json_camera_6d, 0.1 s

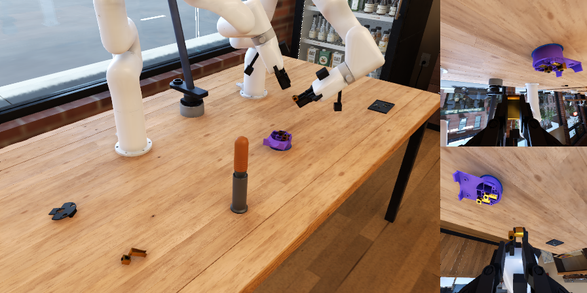R 216 -226 1221, 48 79 39, 15 -51 85, 27. L 292 -166 1261, -78 47 41, -12 52 -84, 17. Camera 645, 0 -86 -51
{"right": {"position": [0.216, -0.226, 1.221], "rotation": [-0.866, 0.346, 0.361, 0.152, -0.505, 0.849], "gripper": 0.027}, "left": {"position": [0.292, -0.166, 1.261], "rotation": [0.611, 0.710, 0.352, -0.121, 0.523, -0.844], "gripper": 0.017}}

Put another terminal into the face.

{"right": {"position": [0.225, -0.213, 1.228], "rotation": [-0.863, 0.355, 0.358, 0.144, -0.507, 0.850], "gripper": 0.027}, "left": {"position": [0.289, -0.170, 1.264], "rotation": [0.574, 0.743, 0.343, -0.139, 0.502, -0.854], "gripper": 0.000}}
